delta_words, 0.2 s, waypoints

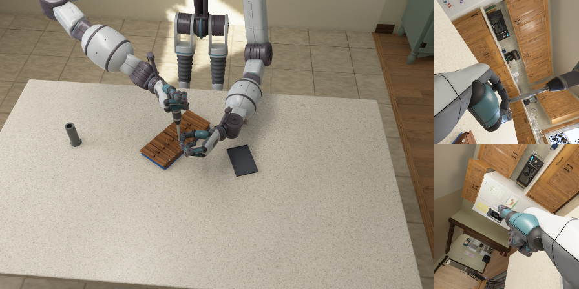R -59 967 979, 98 -2 -17, -17 3 -98, 0, tips 85 117 98, 32 44 79, 7 42 72. L -136 1194 985, -98 -18 -7, -6 -8 100, 0, tips 24 -49 133, 28 -65 136, 9 -54 86. Base. Camera 1376, 1 77 63, 100 -1 0

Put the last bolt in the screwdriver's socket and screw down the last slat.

R up 7 tipaway 0t499501500i500502497m500504497 L right 0t500498499i499501499 B500500500
